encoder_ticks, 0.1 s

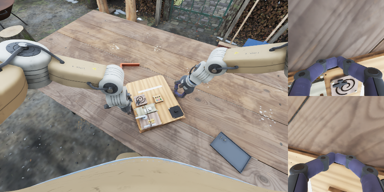R joints 88 24 -124 80 -35 -2 -52, 490 -187 25, 24 23 -94, -90 -31 -30, 0, tips 0 -7 143, 0 3 141. L joints 81 5 -112 93 -64 -31 13, 399 83 24, 33 -4 -94, 91 30 30, 0, tips 0 7 143, 0 -3 141. Torso joints 507. Base. Head 0 57. Camera 92 -1 603, 54 0 -84, 0 -100 0
3050,2317,632,2957,1644,2022,1458,0,0,-7,143,0,3,141,2968,2103,770,3102,1322,1699,2199,0,0,7,143,0,-3,141,507,0,0,2048,2047,2696

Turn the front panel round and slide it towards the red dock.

3040,2309,633,2954,1649,2013,1461,0,0,16,129,0,-27,120,2958,2092,767,3081,1333,1696,2188,0,0,-16,129,0,26,121,507,0,0,2048,2047,2696
